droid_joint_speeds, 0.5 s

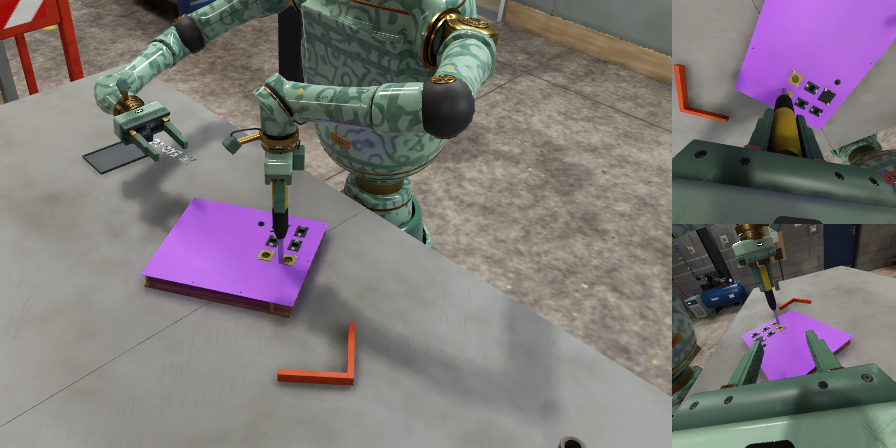R joints 44 49 -45 85 -65 78 -111, 493 -169 176, 0 98 -20, 100 0 0, 60. L joints 109 34 -106 110 122 -93 58, 451 132 188, 0 1 -100, -69 -72 -1, 30. Torso joints 298. Base. Camera 1139 922 972, -57 -53 -63, -71 71 4

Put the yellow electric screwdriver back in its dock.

[0.00, 0.00, 0.00, 0.00, 0.00, 0.00, 0.00, 0.46, 0.23, 0.00, 0.05, -0.01, 0.30, -0.15, 0.02, 0.82, 0.001, 0.000, 0.000, 0.000]
